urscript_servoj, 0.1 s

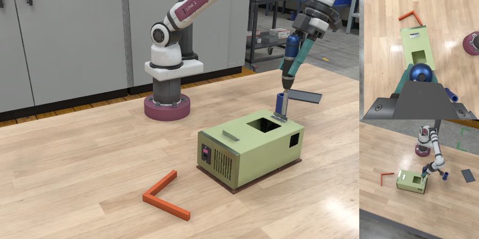R joints -27 45 49 -64 125 81, 442 130 272, -8 -41 -91, -98 17 0, 34. Camera 1120 -579 583, -78 44 -44, 49 87 0
servoj([-0.4667, 0.7775, 0.8623, -1.1211, 2.1889, 1.4207])
rq_move(148)

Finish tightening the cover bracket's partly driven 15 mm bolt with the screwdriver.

servoj([-0.4697, 0.7784, 0.8821, -1.1017, 2.1595, 1.4483])
rq_move(254)
